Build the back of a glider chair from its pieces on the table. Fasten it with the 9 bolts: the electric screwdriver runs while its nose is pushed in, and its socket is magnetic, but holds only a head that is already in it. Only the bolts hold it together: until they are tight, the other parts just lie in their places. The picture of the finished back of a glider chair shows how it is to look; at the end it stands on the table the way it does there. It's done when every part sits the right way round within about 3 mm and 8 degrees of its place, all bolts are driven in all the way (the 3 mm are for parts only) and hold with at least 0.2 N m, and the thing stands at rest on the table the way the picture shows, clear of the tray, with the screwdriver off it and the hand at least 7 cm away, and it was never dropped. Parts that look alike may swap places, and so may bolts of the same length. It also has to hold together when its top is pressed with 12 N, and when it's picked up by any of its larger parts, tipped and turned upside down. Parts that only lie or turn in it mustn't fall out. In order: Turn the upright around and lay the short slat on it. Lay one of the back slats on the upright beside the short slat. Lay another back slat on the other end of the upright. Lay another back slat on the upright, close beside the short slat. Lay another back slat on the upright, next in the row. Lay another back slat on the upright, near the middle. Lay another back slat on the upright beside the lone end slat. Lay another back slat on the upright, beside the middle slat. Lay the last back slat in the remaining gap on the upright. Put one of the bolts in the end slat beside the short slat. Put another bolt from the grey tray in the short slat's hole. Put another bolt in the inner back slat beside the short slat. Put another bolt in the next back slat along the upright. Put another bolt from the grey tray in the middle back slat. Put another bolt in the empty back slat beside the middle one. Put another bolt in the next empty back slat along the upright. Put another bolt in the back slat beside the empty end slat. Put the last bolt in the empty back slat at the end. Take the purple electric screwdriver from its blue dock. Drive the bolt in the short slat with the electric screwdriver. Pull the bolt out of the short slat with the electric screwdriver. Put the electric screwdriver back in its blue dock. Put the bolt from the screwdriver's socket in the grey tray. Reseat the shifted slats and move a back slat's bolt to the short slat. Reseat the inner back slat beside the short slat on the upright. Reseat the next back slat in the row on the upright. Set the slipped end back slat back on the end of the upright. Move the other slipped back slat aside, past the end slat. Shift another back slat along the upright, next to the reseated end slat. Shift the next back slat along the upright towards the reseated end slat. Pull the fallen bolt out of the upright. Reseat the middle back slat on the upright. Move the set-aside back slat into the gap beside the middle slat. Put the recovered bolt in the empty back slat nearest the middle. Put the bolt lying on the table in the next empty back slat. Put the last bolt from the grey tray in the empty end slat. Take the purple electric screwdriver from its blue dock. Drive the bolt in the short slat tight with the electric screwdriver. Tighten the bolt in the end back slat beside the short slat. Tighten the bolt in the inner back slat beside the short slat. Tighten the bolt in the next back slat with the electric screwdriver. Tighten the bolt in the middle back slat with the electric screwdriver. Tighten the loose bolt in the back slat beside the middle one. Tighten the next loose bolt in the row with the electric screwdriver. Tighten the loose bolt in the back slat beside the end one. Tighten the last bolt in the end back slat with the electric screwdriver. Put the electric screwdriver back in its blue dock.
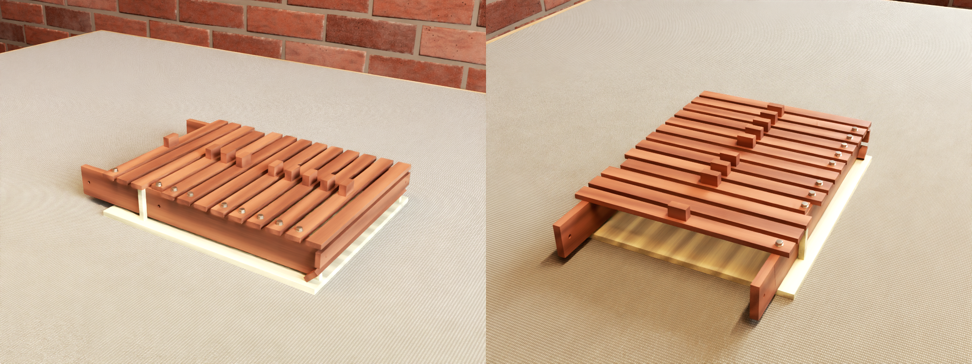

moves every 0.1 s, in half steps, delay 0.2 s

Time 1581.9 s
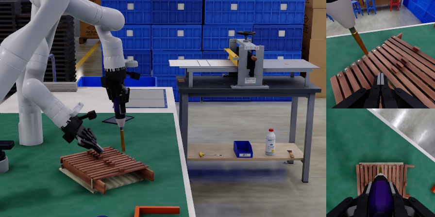C514 R460610687510599504559497419034e416508620 L442646678571570502493510401000e397517705

L500506500
L500508500
L500510500
hold
hold
